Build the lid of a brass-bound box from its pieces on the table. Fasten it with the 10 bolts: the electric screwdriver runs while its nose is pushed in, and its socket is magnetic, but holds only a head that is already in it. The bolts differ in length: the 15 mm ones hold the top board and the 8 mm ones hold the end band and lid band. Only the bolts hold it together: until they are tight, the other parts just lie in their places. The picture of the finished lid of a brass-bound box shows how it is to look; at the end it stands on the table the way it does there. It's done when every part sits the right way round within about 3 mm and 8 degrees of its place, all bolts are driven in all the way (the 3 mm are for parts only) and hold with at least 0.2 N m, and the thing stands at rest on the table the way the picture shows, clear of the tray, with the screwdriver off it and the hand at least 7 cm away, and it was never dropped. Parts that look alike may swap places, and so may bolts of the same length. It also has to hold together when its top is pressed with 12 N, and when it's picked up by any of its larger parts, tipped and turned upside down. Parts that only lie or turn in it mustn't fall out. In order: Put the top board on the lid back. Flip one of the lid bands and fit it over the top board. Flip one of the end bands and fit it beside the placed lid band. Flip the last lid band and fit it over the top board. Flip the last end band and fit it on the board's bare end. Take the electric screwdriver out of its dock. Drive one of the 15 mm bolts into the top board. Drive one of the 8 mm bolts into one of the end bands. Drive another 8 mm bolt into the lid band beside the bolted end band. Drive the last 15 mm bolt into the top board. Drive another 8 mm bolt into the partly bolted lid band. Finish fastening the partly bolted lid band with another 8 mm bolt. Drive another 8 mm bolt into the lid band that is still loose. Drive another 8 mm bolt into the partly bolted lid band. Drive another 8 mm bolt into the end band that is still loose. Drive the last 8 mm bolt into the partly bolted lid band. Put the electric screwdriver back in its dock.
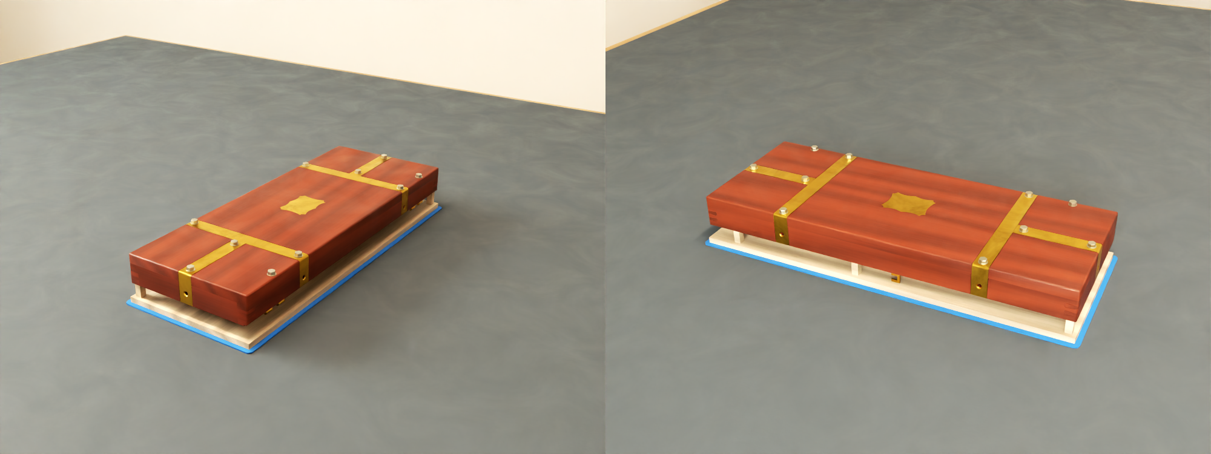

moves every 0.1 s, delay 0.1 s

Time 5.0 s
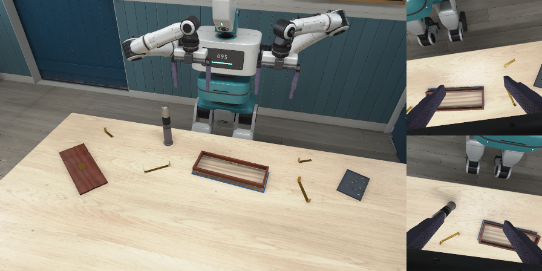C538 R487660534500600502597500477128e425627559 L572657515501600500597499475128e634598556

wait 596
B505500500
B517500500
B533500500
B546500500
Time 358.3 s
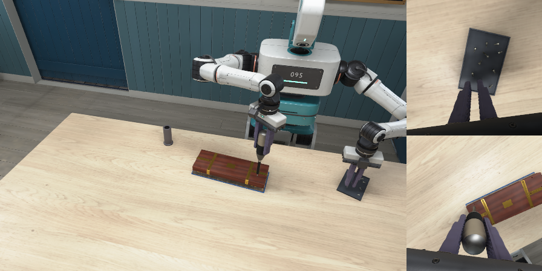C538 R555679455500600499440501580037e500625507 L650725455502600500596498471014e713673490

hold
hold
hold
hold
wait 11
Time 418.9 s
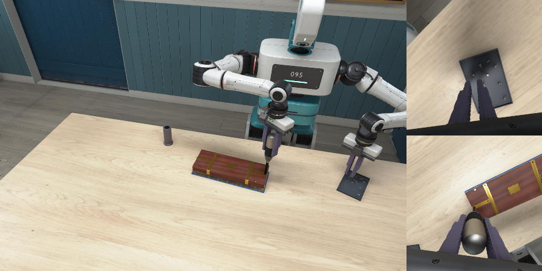C538 R565691465500600499440501580037e501629505 L655726469501600499567498426013e723670500

R500504501
hold
hold
hold
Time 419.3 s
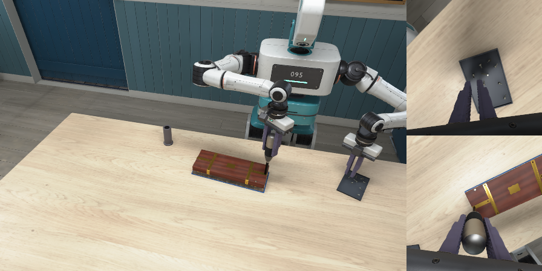C538 R565691465500600499440501580037e501629505 L655726469501600499567498426013e723670500

R500504500
hold
hold
hold
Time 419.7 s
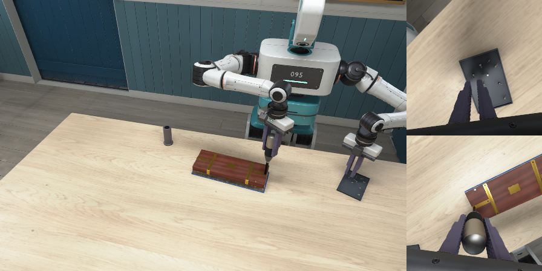C538 R565691465500600499440501580037e501629505 L655726469501600499567498426013e723670500

hold
hold
hold
hold
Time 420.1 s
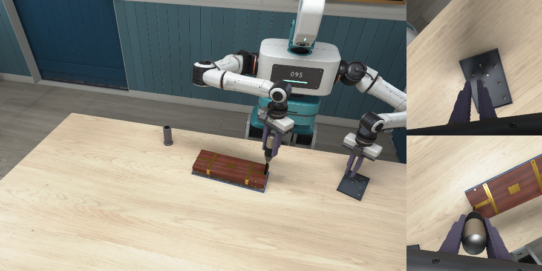C538 R565691465500600499440501580037e501629505 L655726469501600499567498426013e723670500

R500504500
hold
hold
R500504501
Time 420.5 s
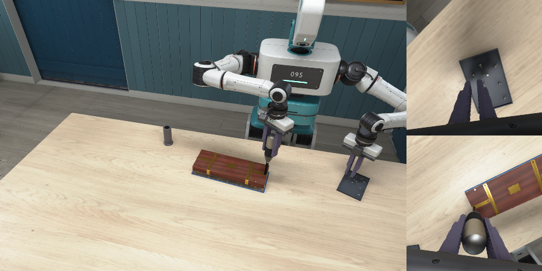C538 R565691465500600499440501580037e501630505 L655726469501600499567498426013e723670500

hold
hold
hold
hold
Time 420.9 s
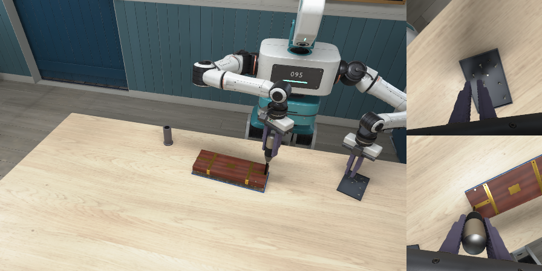C538 R565691465500600499440501580037e501630505 L655726469501600499567498426013e723670500

hold
hold
hold
hold
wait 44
